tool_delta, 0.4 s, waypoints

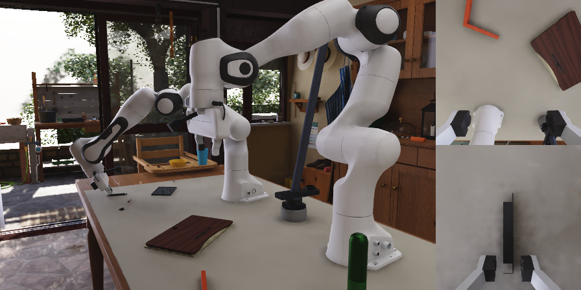R -528 461 1757, 50 86 13, 25 0 -97, 26. L -29 145 988, 0 100 0, -43 0 90, 80. Camera 487, 0 14 99, 100 1 0

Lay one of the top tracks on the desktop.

R499500507500500500500
